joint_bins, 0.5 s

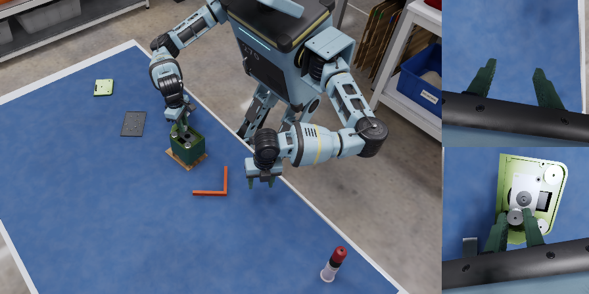R joints 83 17 -65 92 -107 99 -50, 469 -23 160, -10 17 -98, 88 47 -1, 23. L joints 104 70 -82 106 -91 93 -86, 454 395 231, 0 0 -100, -84 55 0, 56. Torso joints 456. Base. Camera 1017 871 1329, -40 -48 -78, -78 63 1

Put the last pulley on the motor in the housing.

131 117 126 116 127 125 124 1 121 160 136 96 130 128 116 136 128 128 128 128
